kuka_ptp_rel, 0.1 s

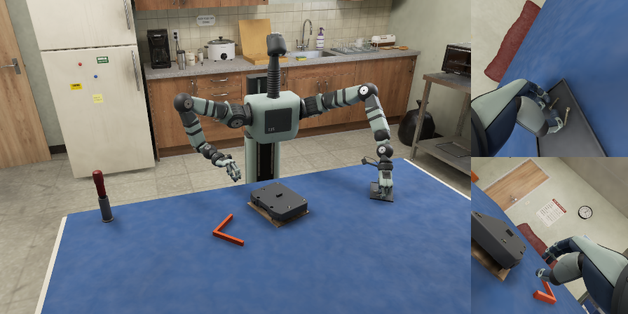R joints 152 56 -48 140 -75 8 -109, 408 -299 870, 65 24 -72, 67 25 69, 18, tips 13 24 105, 20 55 105, 5 54 106, -8 34 56. L joints 126 36 7 91 -4 -8 -54, 574 319 761, 0 0 -100, -92 39 0, 10, tips 14 -24 91, 15 -55 92, 5 -37 63, -9 -34 55. Torso joints 601. Base. Camera 1667 -617 1615, -87 22 -44, 26 97 -3

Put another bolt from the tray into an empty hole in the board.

L: GRIP(7.2)
L: SET_thumb({thumb_x 0.5, thumb_y -1.1, thumb_z -0.5})
